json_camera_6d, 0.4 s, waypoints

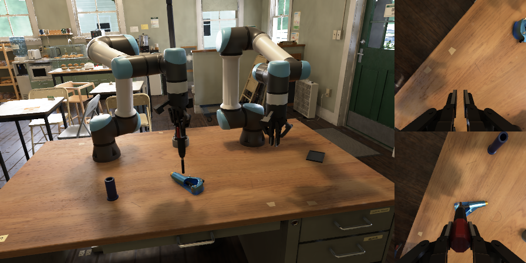R -65 -6 1028, 4 93 36, -55 -28 78, 27. L 302 32 1054, 4 93 36, -78 -19 59, 12. Camera 659, -4 -93 -37
{"right": {"position": [-0.065, -0.006, 1.028], "rotation": [-0.832, 0.234, -0.504, -0.554, -0.283, 0.783], "gripper": 0.027}, "left": {"position": [0.302, 0.032, 1.054], "rotation": [-0.618, 0.305, -0.724, -0.785, -0.187, 0.591], "gripper": 0.012}}

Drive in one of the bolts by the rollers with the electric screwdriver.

{"right": {"position": [-0.019, 0.028, 1.041], "rotation": [-0.787, 0.257, -0.561, -0.615, -0.258, 0.745], "gripper": 0.000}, "left": {"position": [0.302, 0.032, 1.053], "rotation": [-0.619, 0.305, -0.724, -0.784, -0.188, 0.591], "gripper": 0.012}}
